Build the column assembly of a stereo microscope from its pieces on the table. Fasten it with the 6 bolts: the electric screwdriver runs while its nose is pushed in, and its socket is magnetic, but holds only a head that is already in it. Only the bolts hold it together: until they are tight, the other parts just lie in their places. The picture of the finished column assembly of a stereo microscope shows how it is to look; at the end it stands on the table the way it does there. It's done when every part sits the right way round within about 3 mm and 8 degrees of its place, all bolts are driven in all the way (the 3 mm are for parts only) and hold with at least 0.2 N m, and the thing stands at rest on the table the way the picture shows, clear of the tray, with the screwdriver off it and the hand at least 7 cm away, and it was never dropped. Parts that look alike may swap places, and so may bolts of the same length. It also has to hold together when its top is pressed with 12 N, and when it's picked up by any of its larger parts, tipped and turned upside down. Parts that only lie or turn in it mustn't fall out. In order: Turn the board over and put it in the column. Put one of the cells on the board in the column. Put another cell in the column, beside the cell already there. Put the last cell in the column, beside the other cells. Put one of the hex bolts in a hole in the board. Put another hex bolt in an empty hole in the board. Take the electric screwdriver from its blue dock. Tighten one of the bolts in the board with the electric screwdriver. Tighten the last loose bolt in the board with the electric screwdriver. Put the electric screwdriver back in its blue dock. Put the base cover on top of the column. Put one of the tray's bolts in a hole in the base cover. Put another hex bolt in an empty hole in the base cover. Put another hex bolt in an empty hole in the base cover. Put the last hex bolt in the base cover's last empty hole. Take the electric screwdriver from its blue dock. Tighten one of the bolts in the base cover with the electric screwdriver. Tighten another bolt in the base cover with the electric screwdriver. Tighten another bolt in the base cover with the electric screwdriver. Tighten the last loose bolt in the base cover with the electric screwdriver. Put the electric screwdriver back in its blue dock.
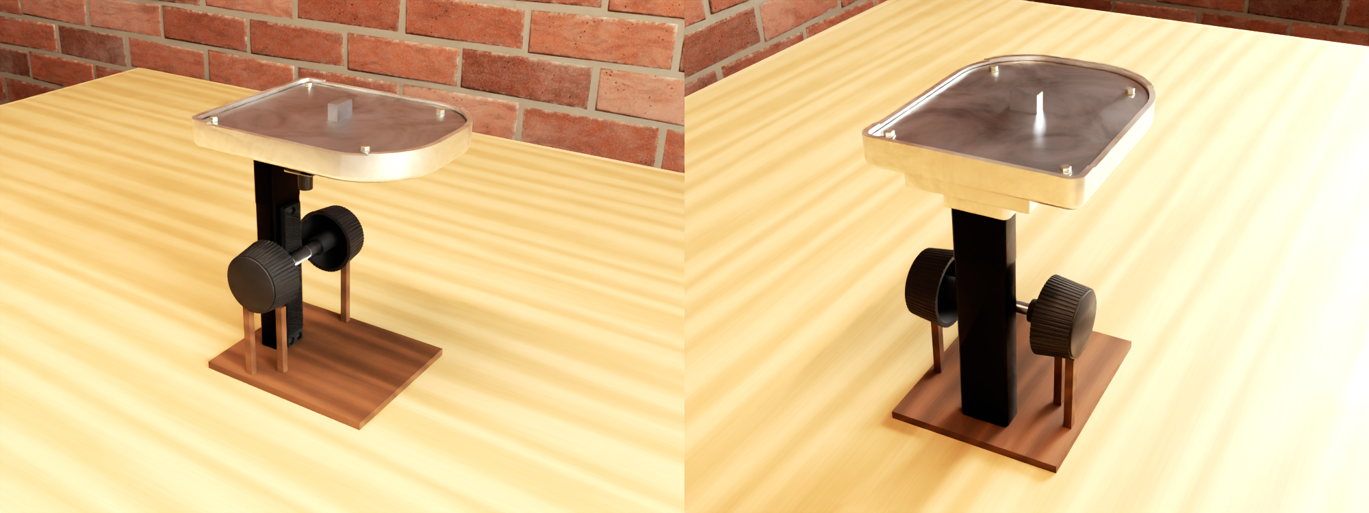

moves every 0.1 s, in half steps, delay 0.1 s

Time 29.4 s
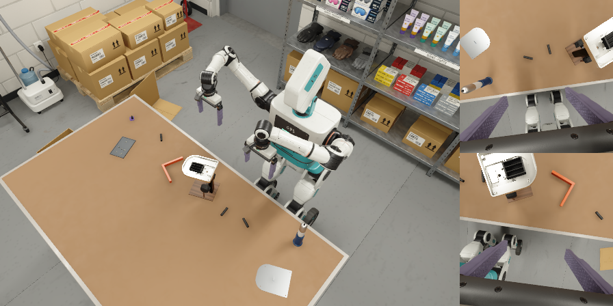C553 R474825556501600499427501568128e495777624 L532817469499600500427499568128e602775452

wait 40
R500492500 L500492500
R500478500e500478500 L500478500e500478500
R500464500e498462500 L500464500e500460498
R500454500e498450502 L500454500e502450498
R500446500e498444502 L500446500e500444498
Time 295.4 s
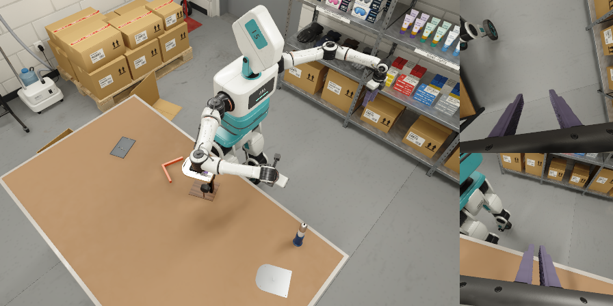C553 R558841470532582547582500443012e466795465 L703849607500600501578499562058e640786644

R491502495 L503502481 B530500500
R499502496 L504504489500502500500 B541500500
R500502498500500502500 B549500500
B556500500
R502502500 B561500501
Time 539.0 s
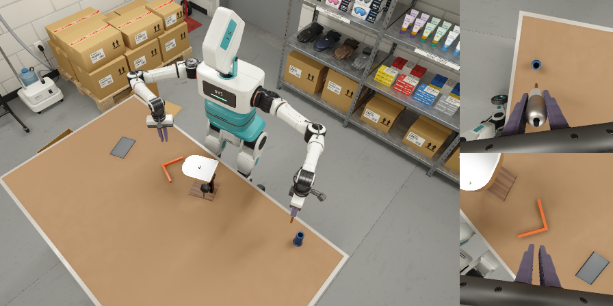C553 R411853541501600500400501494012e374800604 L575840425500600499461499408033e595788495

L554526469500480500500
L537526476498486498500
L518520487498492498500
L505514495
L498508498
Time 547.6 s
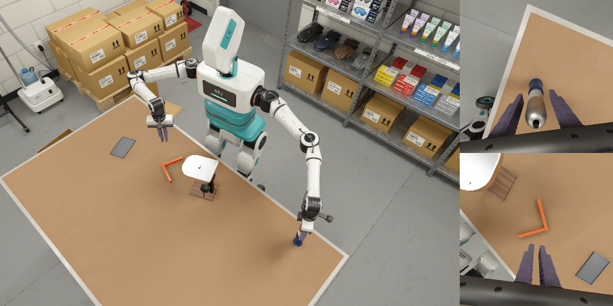C553 R411853541501600500400501494012e374799604 L585877417500600499477499403058e591798492

L500484500
L498470500
L498452500
L500436502
L502422500
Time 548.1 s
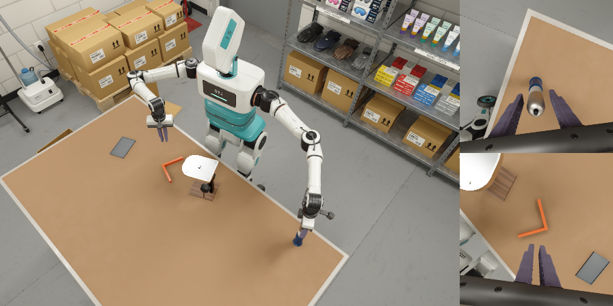C553 R411853541501600500400501494012e374799604 L585868417500600499477499403058e591796492

L502420498
L500428498
L500446500
L500464502
L500480500
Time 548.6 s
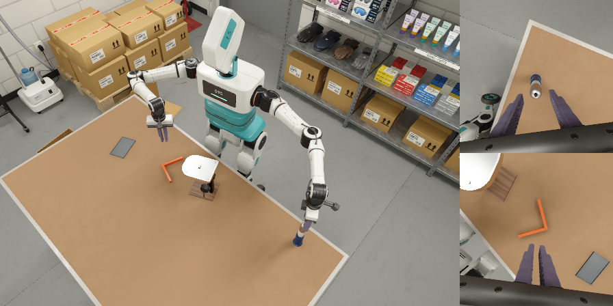C553 R411853541501600500400501494012e374799604 L585849417500600499477499403058e591790492

hold
L498500500
hold
hold
hold
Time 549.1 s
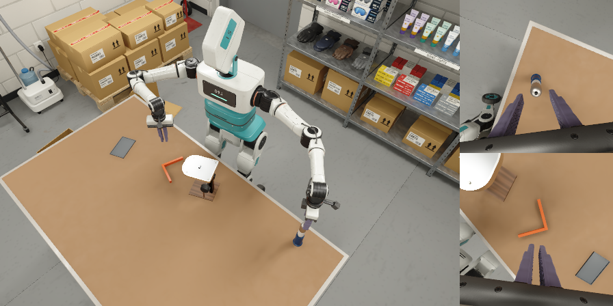C553 R411853541501600500400501494012e374799604 L585848418500600499477499403058e591790492

hold
hold
hold
hold
hold
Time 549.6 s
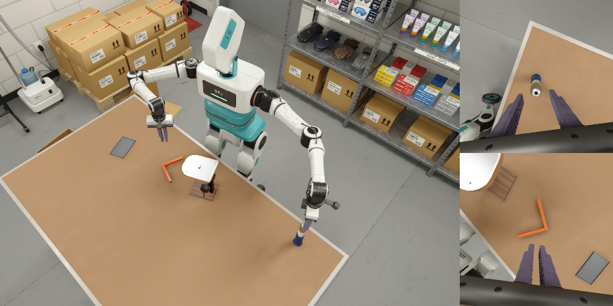C553 R411853541501600500400501494012e374799604 L585848418500600499477499403058e591790492

hold
hold
hold
hold
hold
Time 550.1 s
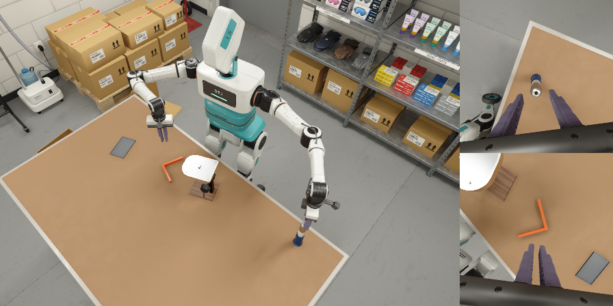C553 R411853541501600500400501494012e374799604 L585848418500600499477499403058e591790492

done
